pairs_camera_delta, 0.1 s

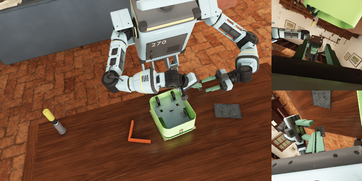R 336 -26 1083, 80 15 58, -57 49 66, 1. L 379 -28 1096, -95 29 13, 19 86 -48, 48. Base. Camera 1862, -13 -63 -77

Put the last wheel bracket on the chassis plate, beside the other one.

R: position x=-4 y=+0 z=-1 rotation rx=+0.2 ry=-0.1 rz=+0.7 grip=-1 | L: position x=+39 y=+0 z=+3 rotation rx=-3.9 ry=+5.6 rz=-2.6 | base forward=+0 left=+0 turn_left=+0.0
